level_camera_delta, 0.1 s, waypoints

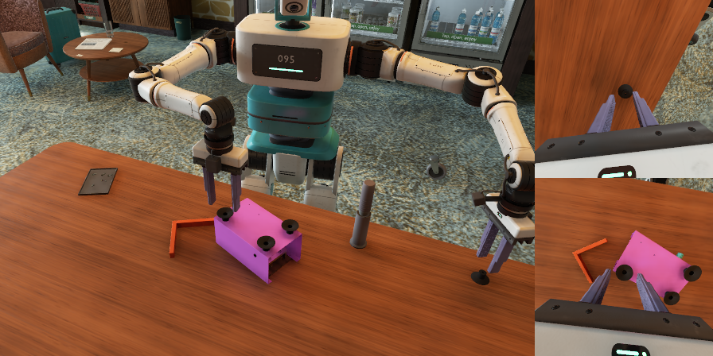R -110 677 827, 0 100 0, 92 0 -40, 60. L 555 764 709, 0 100 0, -11 0 99, 42. Base. Camera 837, 0 59 81, 100 0 0

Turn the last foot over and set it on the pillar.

R500492500500500499500 L500500500500500500500 B500500500
